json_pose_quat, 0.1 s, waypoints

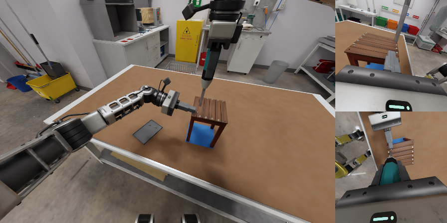R 453 -127 384, 0 -1 -100, 96 -27 0, 34. L 464 -104 211, -29 -94 -16, -96 30 0, 0. Base. Head 0 44. Camera 122 0 531, 72 0 -70, 0 -100 0
{"right": {"position": [0.453, -0.127, 0.384], "rotation": [0.002, 0.798, 0.603, -0.003], "gripper": 0.034}, "left": {"position": [0.464, -0.104, 0.211], "rotation": [0.519, 0.452, -0.615, 0.385], "gripper": 0.000}, "base": [0.000, 0.000, 0.000], "head": [-0.001, 0.770]}

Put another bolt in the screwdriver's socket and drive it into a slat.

{"right": {"position": [0.460, -0.116, 0.384], "rotation": [-0.004, 0.798, 0.603, -0.001], "gripper": 0.001}, "left": {"position": [0.464, -0.104, 0.209], "rotation": [0.516, 0.455, -0.617, 0.381]}, "head": [-0.005, 0.760]}
